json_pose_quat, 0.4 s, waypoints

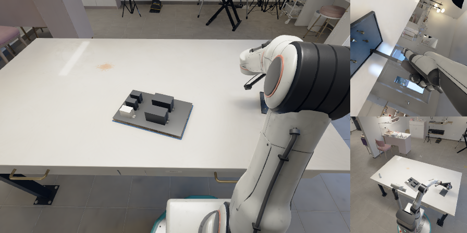R 556 -400 149, -51 -81 -29, 84 -54 1, 0, tips 93 135 113, 30 46 98, 8 46 82, -16 47 78, -41 59 64. Base. Head 0 50. Camera 19 156 592, 64 0 -77, 0 -100 0
{"arm": {"position": [0.556, -0.400, 0.149], "rotation": [0.289, 0.705, 0.385, -0.521], "gripper": 0.000, "thumb": [0.093, 0.135, 0.113], "index": [0.030, 0.046, 0.098], "middle": [0.008, 0.046, 0.082], "ring": [-0.016, 0.047, 0.078], "little": [-0.041, 0.059, 0.064]}, "base": [0.000, 0.000, 0.000], "head": [0.000, 0.874]}

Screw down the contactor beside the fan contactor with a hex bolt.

{"arm": {"position": [0.555, -0.401, 0.146], "rotation": [0.287, 0.706, 0.385, -0.520], "thumb": [0.091, 0.136, 0.114], "index": [0.031, 0.046, 0.094], "middle": [0.007, 0.049, 0.082], "ring": [-0.016, 0.049, 0.076]}, "base": [0.000, 0.001, 0.000]}
